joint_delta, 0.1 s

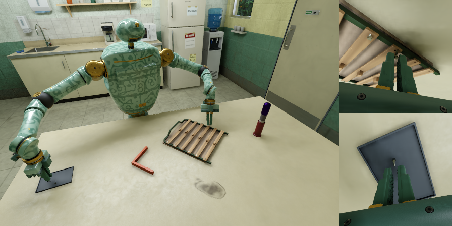R joints 45 73 -40 71 -132 98 71, 445 -601 38, -1 0 -100, -95 32 1, 9. L joints 47 62 -50 105 84 -66 19, 537 306 44, 41 -28 -87, 56 83 0, 6. Torso joints 258. Base. Camera 1150 -320 692, -73 40 -55, 50 87 -3

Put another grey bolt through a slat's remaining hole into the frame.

R501500500500499501500501 L500498499498499500499499 B500500500
